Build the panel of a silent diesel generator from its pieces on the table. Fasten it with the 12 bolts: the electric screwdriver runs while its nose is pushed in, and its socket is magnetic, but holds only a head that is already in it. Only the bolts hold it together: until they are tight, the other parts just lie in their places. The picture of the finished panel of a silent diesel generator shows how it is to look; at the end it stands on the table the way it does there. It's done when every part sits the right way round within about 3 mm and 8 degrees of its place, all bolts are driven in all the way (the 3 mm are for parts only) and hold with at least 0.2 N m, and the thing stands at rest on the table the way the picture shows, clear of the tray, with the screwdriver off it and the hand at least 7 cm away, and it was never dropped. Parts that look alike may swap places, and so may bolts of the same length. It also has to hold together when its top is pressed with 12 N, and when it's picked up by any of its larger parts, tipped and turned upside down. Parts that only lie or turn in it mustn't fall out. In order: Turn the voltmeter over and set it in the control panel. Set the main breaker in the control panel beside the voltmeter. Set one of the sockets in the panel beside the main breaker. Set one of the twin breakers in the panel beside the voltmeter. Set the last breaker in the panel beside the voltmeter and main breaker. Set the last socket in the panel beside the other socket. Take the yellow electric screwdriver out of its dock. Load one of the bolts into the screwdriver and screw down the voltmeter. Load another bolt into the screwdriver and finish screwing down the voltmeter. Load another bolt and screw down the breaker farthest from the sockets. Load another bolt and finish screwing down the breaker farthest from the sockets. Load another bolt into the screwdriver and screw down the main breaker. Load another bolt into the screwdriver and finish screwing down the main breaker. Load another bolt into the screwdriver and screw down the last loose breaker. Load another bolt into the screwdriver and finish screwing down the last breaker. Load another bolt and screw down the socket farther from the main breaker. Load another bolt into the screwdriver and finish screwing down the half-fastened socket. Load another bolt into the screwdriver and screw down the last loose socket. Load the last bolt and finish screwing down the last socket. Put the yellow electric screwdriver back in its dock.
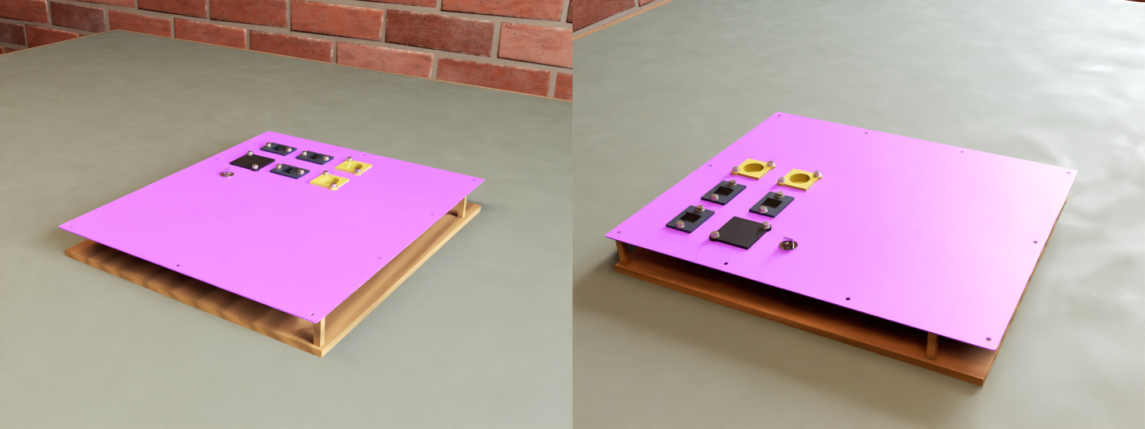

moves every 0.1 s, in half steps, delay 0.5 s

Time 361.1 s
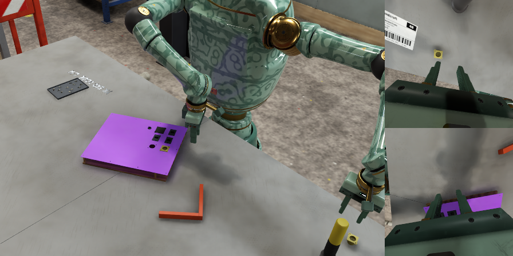C539 R508724512501600500476500403036e459637555 L615718426494600507420492559040e636630484

L498512501
hold
hold
hold
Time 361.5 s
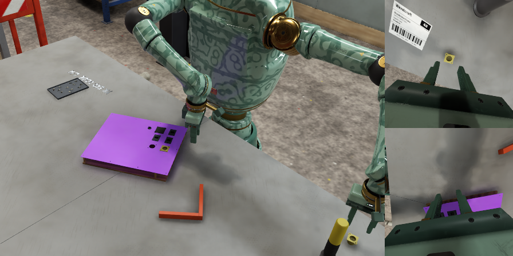C539 R508724512501600500476500403036e459637555 L622726422500600501413499550042e635634483

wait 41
L500502500
L500510500
L501522502501500502503
L499532503
L499536503500500500495
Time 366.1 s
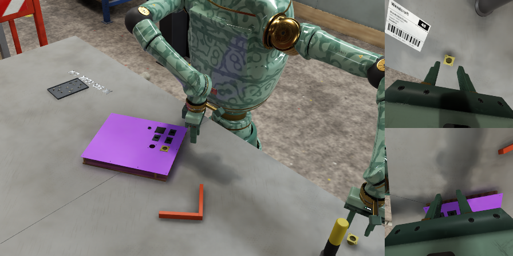C539 R508724512501600500476500403036e459637555 L622728422500600501413500550042e634636482

L501530502
L500522500
L500516500
L500510500
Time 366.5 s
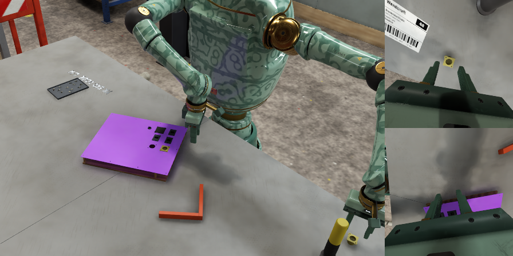C539 R508724512501600500476500403036e459637555 L622731422499600501413499550045e633637481

hold
hold
hold
hold
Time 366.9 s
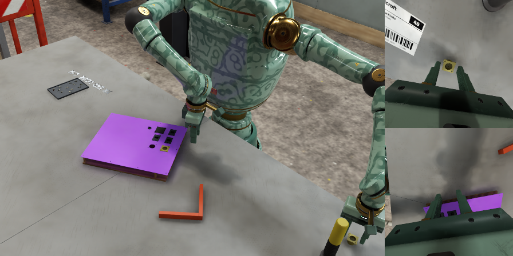C539 R508724512501600500476500403036e459637555 L621738422499600502413499550040e632641480

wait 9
L501500502500500500460
hold
hold
L500498500
hold
hold
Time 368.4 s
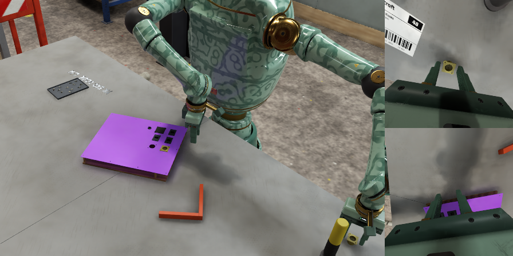C539 R508724512501600500476500403036e459637555 L621739422499600501413499550040e631642480

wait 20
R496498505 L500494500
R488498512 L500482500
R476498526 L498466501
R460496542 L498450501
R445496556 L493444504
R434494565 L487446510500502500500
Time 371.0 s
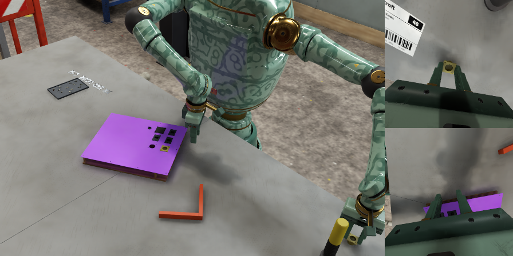C539 R508724512501600500476500403036e459637555 L622739422499600502413499550028e631642480

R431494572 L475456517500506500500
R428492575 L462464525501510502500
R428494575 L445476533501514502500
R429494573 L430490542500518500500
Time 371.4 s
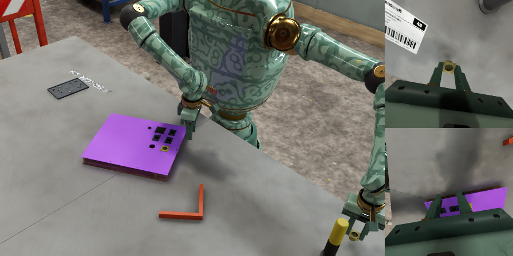C539 R503723518501600500476500403036e453635559 L621733422500600501413499550028e633638481

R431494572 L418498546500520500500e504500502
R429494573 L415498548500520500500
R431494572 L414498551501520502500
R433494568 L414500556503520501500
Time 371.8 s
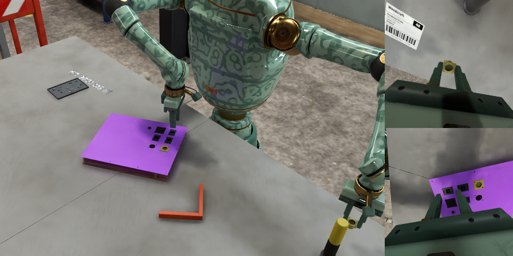C539 R488722533501600499476499403036e438630571 L616723425499600501416499554029e636631484

R442492558e469500584 L415498553500520500500
R455494546e474514578 L412500552500520500500
R467496534e482516560 L413502554501520502500
R478496522 L415502553501520502500
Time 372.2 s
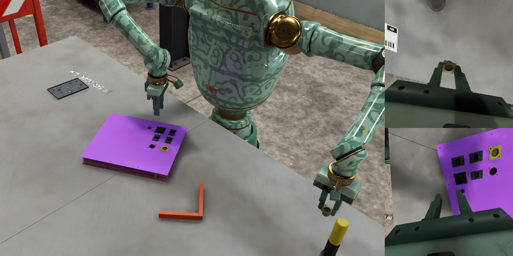C539 R473721548501600499476499403036e427625588 L599721434500600501424499565028e636629485

R489500513e494510522 L417504552502520499500
R495496503 L416498550500520500500
L415500553500520500500
R501500502 L415500553500520500500
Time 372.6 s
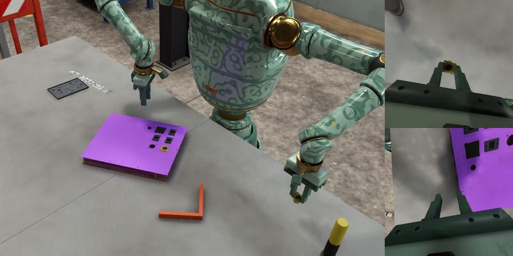C539 R460719561501600499476500403036e420625607 L580721446500600501435499576028e634633482

L415498548500520500500
L415498548501520502500
L416498550501520502500
L414498551500520500500
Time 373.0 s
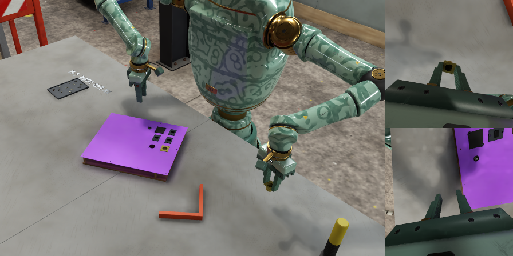C539 R457719564501600500476500403036e419627613 L562722458500600501447499585028e628643477

L412500552500520500500
L414498551500522500500
L417496552500520500500
L418496554500520500500
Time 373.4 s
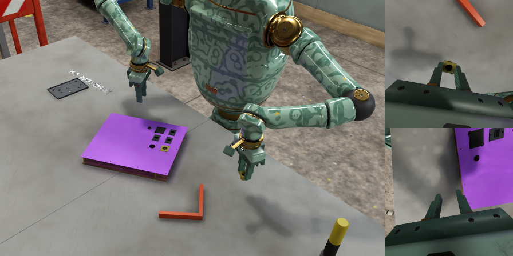C539 R457719564501600500476500403036e419627613 L546721467500600501459499591028e616657472

L420496553498520501500
L420498550499520503500
L420500550501520502500
L420500553500520500500
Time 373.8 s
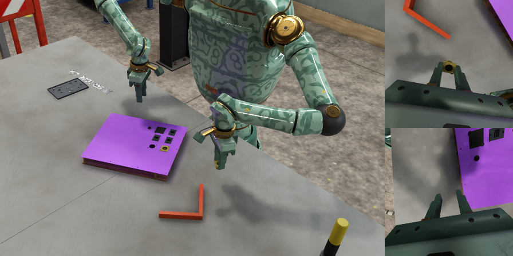C539 R457719564501600500476500403036e419627613 L525721480501600501476499597028e596667468

L417500552500520500500e406514526
L416498550501520502500
L416498550501520502500
L417500552499520503500
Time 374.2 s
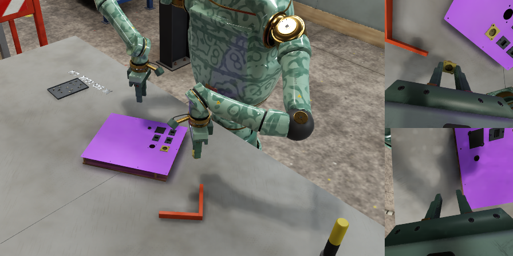C539 R457719564501600500476500403036e419627613 L507721491501600501491499600028e576672469

L427504546499518503500e430510546
L443508534499514503500
L462518523501508502500
L481528511501504502500
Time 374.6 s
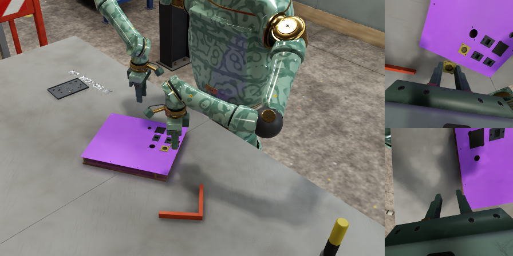C539 R457719564501600500476500403036e418627613 L491721501502600501504499600028e555674474

L495530503
L500524500
L502514499
L502506499
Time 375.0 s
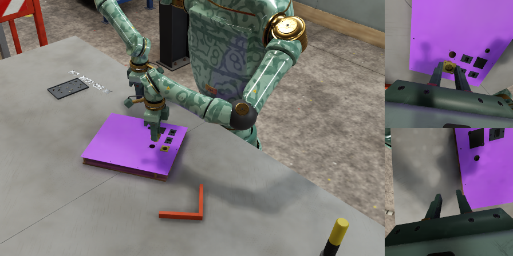C539 R457719564501600500476500403036e418627613 L473722512502600501519499598028e539675484

hold
hold
hold
hold
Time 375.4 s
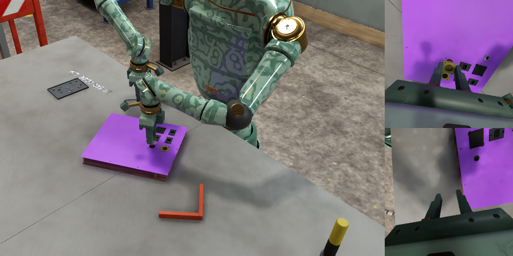C539 R457719564501600500476500403036e418627613 L470728513501600501521499598028e538679487

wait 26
L503504501
L503508501
L503510501499500503500
L503508501
L502508499
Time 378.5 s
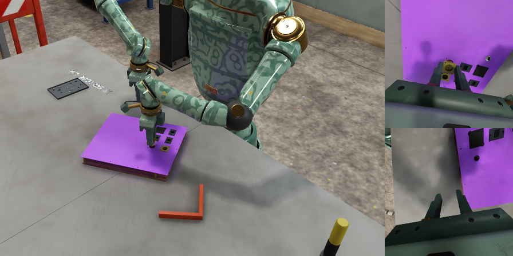C539 R457719564501600500476500403036e418627613 L470729513501600501521499598028e538679487

L501510502
L501512502
L501500502
hold
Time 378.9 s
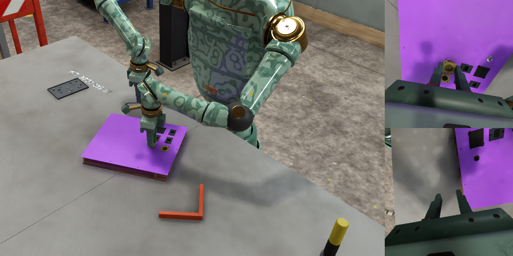C539 R457719564501600500476500403036e418627613 L471731513500600501521499598028e539680487

L500500500
hold
hold
hold
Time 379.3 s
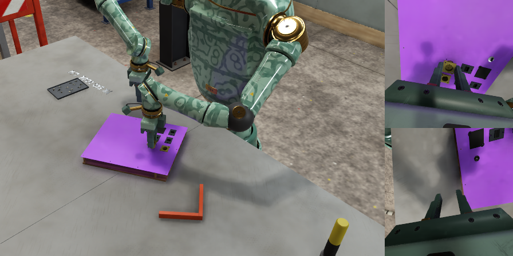C539 R457719564501600500476500403036e418627613 L471731513500600500521500598028e539681488

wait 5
L501502502
L501504502
hold
L501506502
hold
hold
hold
hold
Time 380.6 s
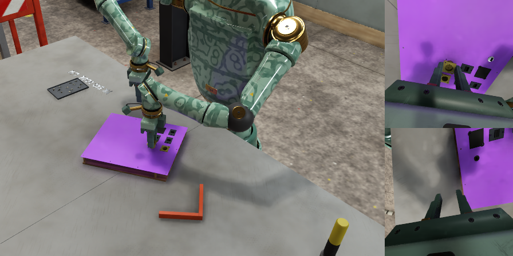C539 R457719564501600500476500403036e418627613 L471731513500600501521500598028e539681488

hold
hold
hold
hold
Le497480488
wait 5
L502506499
hold
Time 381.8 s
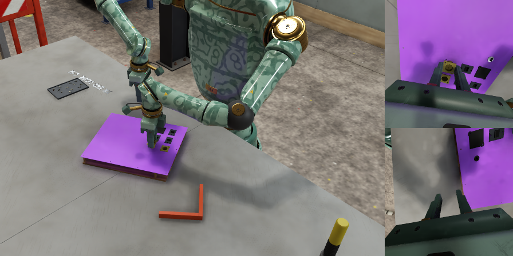C539 R457719564501600500476500403036e419627613 L471731513500600500521500598028e539678486

L500504500
L498506501
L501506502
L502504503
hold
L501506502
L503506501
L504506500
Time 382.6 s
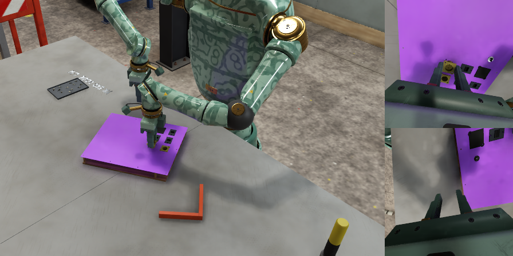C539 R457719564501600500476500403036e418627613 L471731513500600500521500598028e538678486

hold
L505504497
L502506496
L501506495
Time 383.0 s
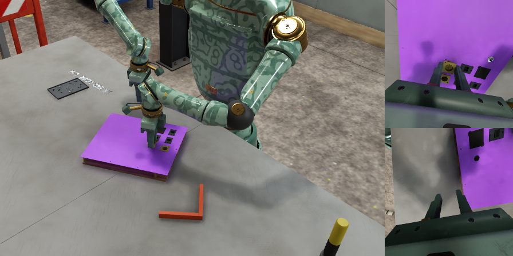C539 R457719564501600500476500403036e418627613 L471731513500600500521500598028e538678486

hold
L500506493
L499506494
L499506494
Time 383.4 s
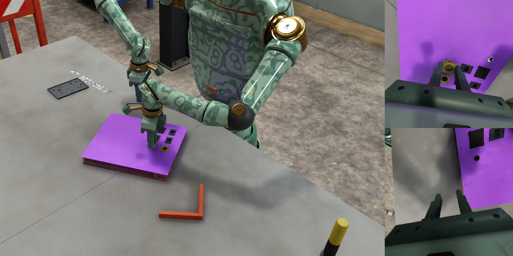C539 R457719564501600500476500403036e418627613 L471731513499600501521499598028e539678486

L497506499
L498506501
L500504504
L502504508
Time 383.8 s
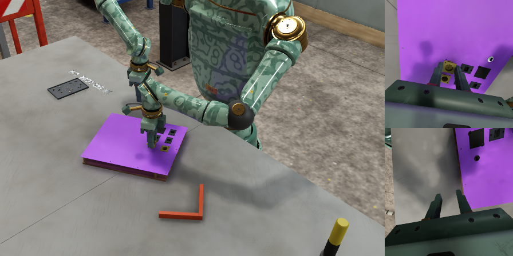C539 R457719564501600500476500403036e419627613 L471731513500600501521499598028e539678486

L502506508
L503506510
L504504511
hold
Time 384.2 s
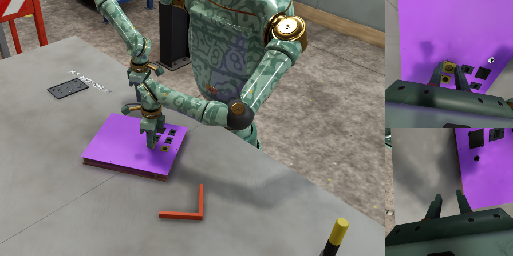C539 R457719564501600500476500403036e419627613 L470731513500600501521499598028e538678486

L502504508
L503502505
L502502503
L501504502
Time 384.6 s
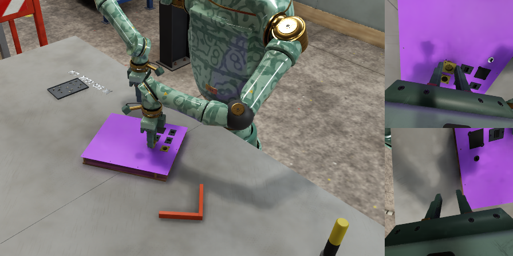C539 R457719564501600500476500403036e418627613 L471731513499600500521500598028e538678486

L501504502500500500500
L501502502498500501500
L501502502
L500504500499500503500
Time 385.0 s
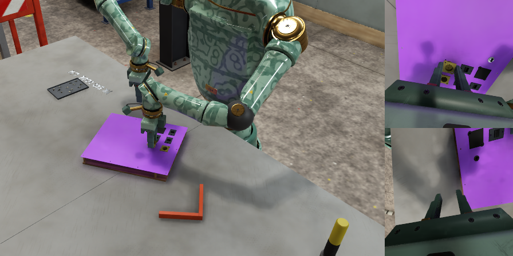C539 R457719564501600500476500403036e418627613 L471732513499600500521500598028e539678486

L500504500
L500504500
L500506500
L500506500
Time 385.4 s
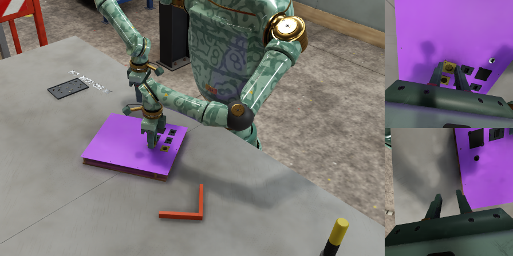C539 R457719564501600500476500403036e418627613 L471733513499600499521501598028e539679486

L500506500
L500506500
L500506500
L500508500
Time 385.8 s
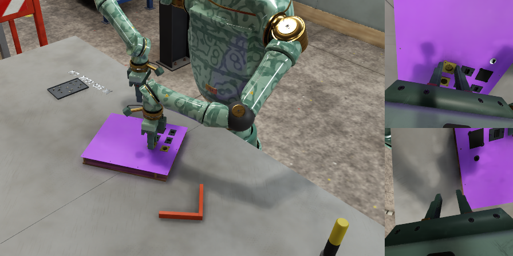C539 R457719564501600500476500403036e419627613 L471734513498600499521501598028e539679486

hold
L501508502500502500500
L503506501
hold
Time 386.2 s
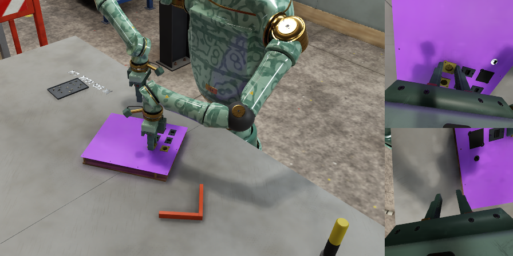C539 R457719564501600500476500403036e419627613 L471735513498600499521501598028e539680487

L503506501502500499500
L500500500500500500500
hold
hold
hold
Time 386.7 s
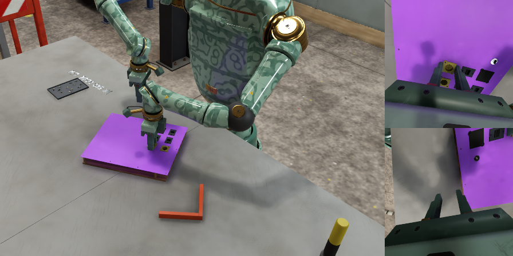C539 R457719564501600500476500403036e419627613 L471735513498600500521500598028e539680487

hold
hold
hold
hold
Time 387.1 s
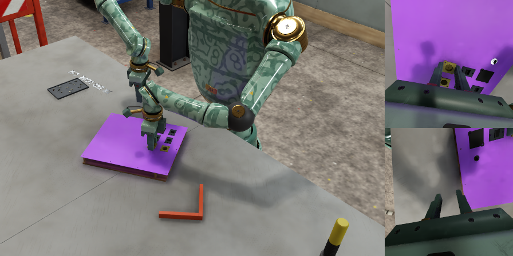C539 R457719564501600500476500403036e418627613 L471735513499600500521500598028e539680487

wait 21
L500498500
L500496500
hold
L500496500
hold
hold
L500500500500500500514
L500500500500500500505
hold
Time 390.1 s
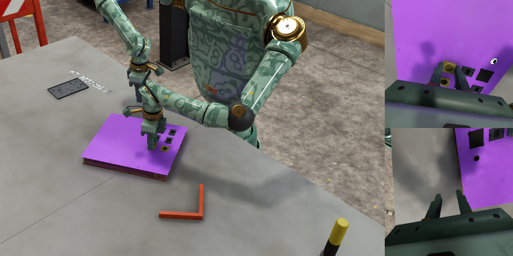C539 R457719564501600500476500403036e418627613 L471735513499600500521500598028e539680487

hold
hold
hold
hold
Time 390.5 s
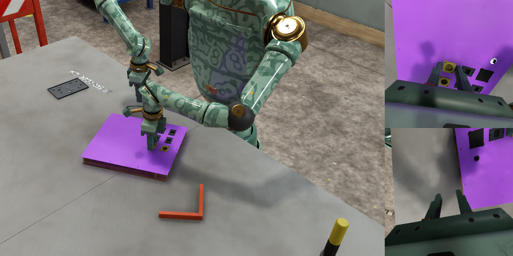C539 R457719564501600500476500403036e419627613 L471734513499600500521500598039e539679486

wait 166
L501492502
L501480502
L503466498
L505456497500498500500
L513454490500496500500
L520458483500494500505
L535462470500490500500
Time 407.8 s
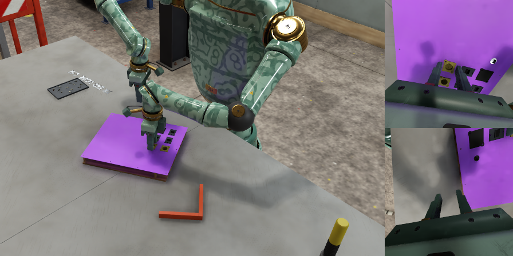C539 R457719564501600500476500403036e418627613 L471734513499600500521500598033e539679486

L551464453502484499500
L562466440502480499500
L566470435502478499500e570478458
L568474434501478497500
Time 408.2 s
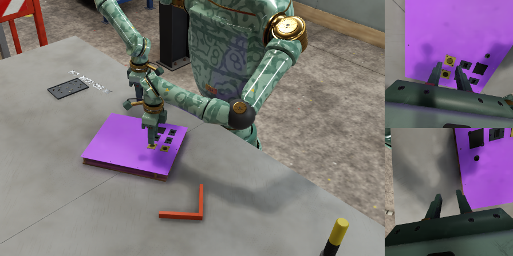C539 R457719564501600500476500403036e419627613 L472725512498600500520501598033e539674483

L569474433501476497503
L570472435502476499500
L570472435500478500503
L570472435499478498500e578476482
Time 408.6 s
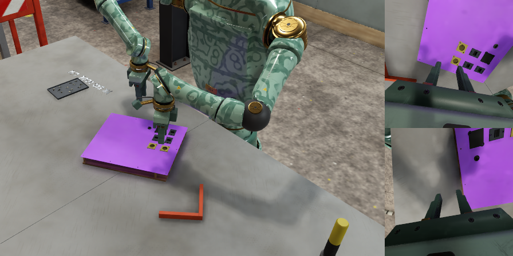C539 R457719564501600500476500403036e418627613 L480718505498600500511500599038e550669474

L568470434501476497500
L568472434501478497500
L568472434502478499503
L569472436502478499500
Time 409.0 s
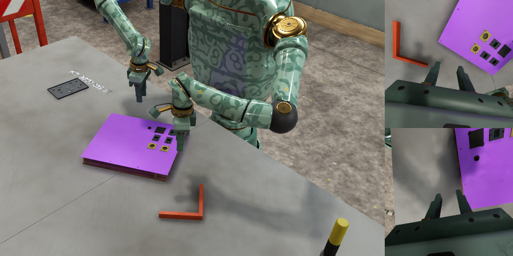C539 R457719564501600500476500403036e418627613 L495712490498600500494499600041e567663466

L570470437499478498500
L570470437499478498500
L567470437500476500504
L567472437502476499500
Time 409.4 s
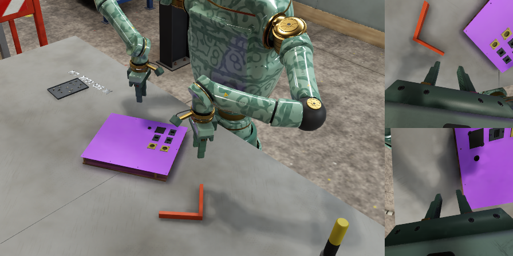C539 R457719564501600500476500403036e418627613 L511705474499600500475499597042e584657463

L567476437501478497500
L567476437499478498500
L567472437499478498503
L566472435500478500500
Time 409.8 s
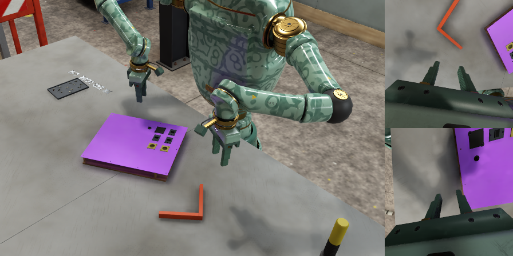C539 R457719564501600500476500403036e418627613 L526699460499600500459499591045e599651464

L567474432500478500500
L568472434499478498500
L568470438499476498504
L568472438499476498500
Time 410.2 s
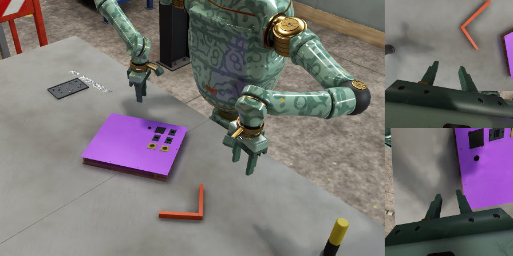C539 R457719564501600500476500403036e418627613 L541694446499600501444499583049e611646467

L568478438499476498500
L563484442499476498500
L559490444499476498500
L556494446499476498500
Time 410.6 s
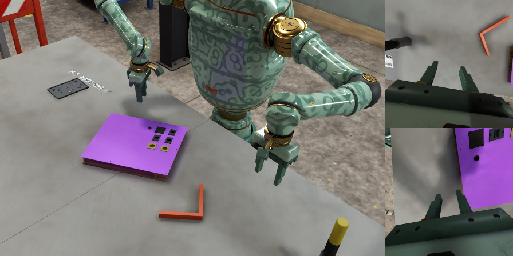C539 R457719564501600500476500403036e418627613 L555688431499600501431498572052e617642470

L553496445499476498500
L554496447497474499500
L555498448497474499500
L550500454499478498500
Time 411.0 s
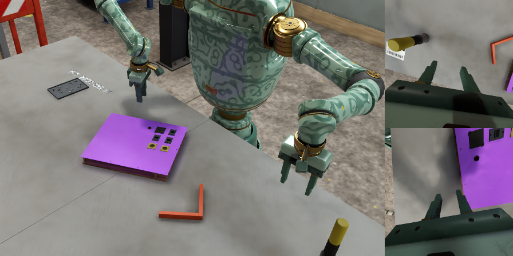C539 R457719564501600500476500403036e418627613 L568683419499600501420499560056e618641470

L537502461499482498500
L528502472499486498500
L518498483497492499500
L508498490497496499500
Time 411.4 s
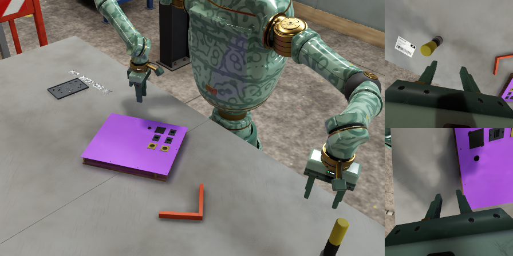C539 R457719564501600500476500403036e418627613 L580682407499600502410499544056e615641469

hold
L500498500499500498500
hold
hold
